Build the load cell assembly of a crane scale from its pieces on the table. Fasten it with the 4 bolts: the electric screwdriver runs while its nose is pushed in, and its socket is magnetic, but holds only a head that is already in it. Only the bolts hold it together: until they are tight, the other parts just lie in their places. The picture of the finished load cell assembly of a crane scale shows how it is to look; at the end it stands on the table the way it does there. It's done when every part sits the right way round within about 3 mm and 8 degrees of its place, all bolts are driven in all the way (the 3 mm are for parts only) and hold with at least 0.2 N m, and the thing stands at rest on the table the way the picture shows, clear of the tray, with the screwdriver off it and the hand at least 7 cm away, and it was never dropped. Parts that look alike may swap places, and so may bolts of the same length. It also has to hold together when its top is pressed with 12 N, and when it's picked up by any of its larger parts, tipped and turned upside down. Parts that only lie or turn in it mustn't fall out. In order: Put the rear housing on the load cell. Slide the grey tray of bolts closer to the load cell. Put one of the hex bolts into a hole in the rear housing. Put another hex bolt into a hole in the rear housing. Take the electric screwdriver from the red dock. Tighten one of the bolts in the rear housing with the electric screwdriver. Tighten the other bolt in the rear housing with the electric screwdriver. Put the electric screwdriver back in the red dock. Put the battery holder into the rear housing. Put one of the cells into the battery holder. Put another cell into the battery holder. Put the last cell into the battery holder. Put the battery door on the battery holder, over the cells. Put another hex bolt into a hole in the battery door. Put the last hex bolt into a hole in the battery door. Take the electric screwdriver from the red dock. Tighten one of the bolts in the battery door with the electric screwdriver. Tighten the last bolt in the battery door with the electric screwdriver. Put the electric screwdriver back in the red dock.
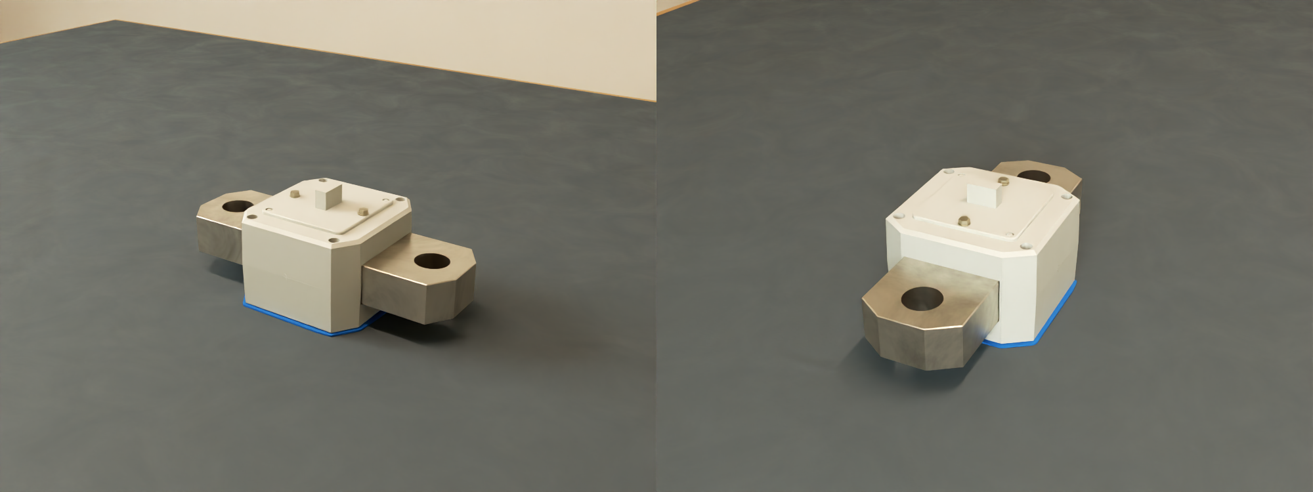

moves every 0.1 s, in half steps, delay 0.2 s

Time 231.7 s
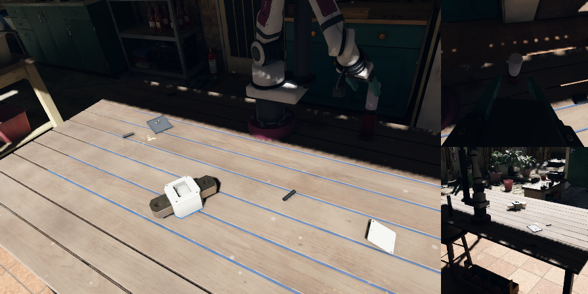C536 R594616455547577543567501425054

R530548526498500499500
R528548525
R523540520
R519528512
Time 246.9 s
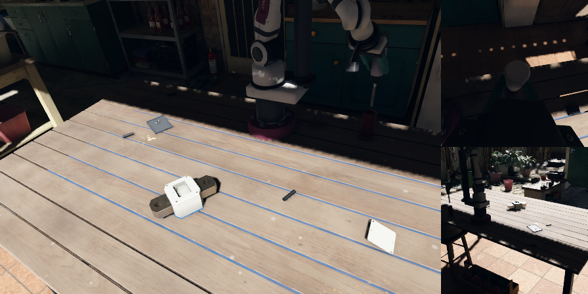C536 R602603461549576542565500424033

R464504410499532502500
R458506402500534500500
R453508400500534500500
R445508404499536502500
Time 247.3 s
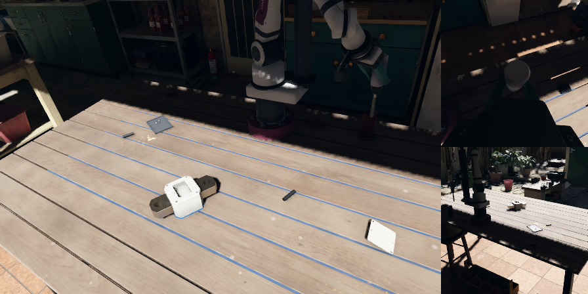C536 R596604443557576531548501412033

R440506409498536501500
R435504412498534501500
R429502416499532502500
R423504423499532502500
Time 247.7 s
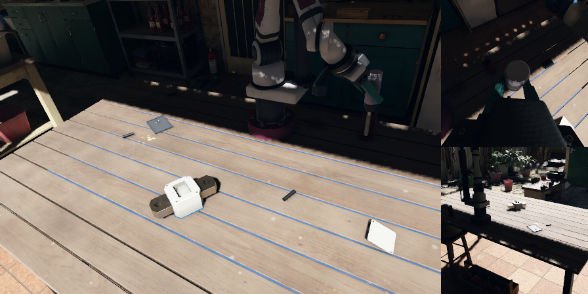C536 R584605424563576516525500403033

R416506425499534502500
R409506429499534502500
R406506432499532502500
R404506438499530502500
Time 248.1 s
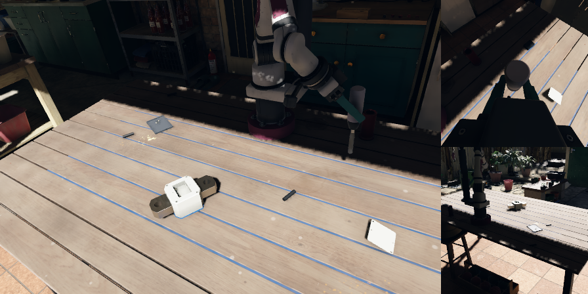C536 R567606409565576502502501400033

R404506444499530502500
R400508451499532502500
R397508459499532502500
R398506465499530502500
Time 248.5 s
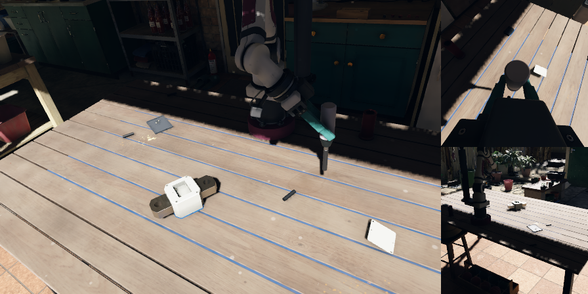C536 R547607397564576488480501402033

R398504470499528502500
R397504475500530500500
R394504483500530500500
R392506491501528502500
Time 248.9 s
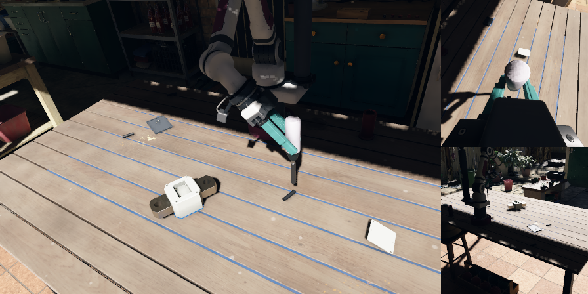C536 R526609391560576475460501408033

R390504496501528502500
R390502498499528502500
R389502502499528502500
R391502507502528501500
